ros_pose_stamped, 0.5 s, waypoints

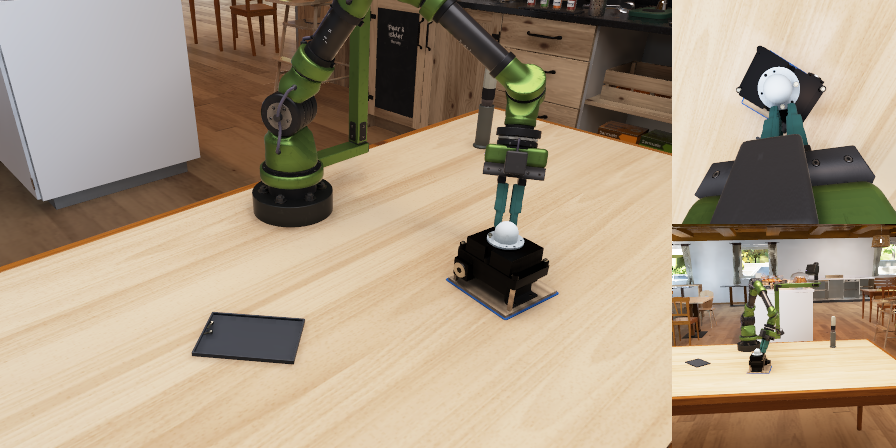R 440 108 109, 20 -33 -92, -84 -55 1, 12. Camera 875 -647 553, -66 58 -48, 66 75 0
pose: {position: {x: 0.4402, y: 0.1079, z: 0.1085}, orientation: {x: 0.863, y: -0.465, z: 0.169, w: 0.097}}
gripper: {position: 0.0120}

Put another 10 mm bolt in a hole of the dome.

pose: {position: {x: 0.4383, y: 0.1042, z: 0.1248}, orientation: {x: 0.867, y: -0.460, z: 0.165, w: 0.100}}
